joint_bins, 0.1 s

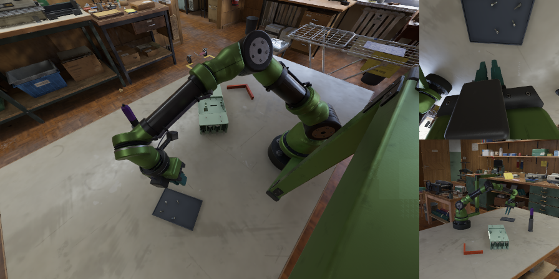R joints -34 52 47 76 -59 98 -75, 209 406 91, -18 -21 -96, 78 56 -27, 13. Camera 31 449 536, 41 -41 -81, -71 -71 0

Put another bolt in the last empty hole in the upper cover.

122 130 127 124 121 127 122 36
